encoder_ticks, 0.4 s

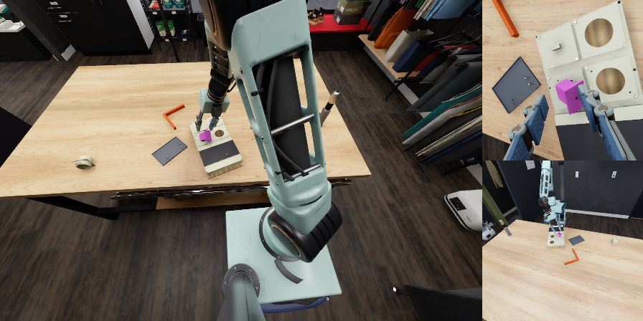R joints -35 28 -22 112 51 40 141, 486 241 890, 10 38 -92, 31 -89 -34, 48. Torso joints 308. Base. Camera -14 129 1427, 50 -5 -87, -9 -100 0
1648,2370,1803,3323,2623,2501,3651,48,308,0,0,2048

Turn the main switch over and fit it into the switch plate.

1932,2427,1943,3411,2959,2619,3162,48,308,0,0,2048
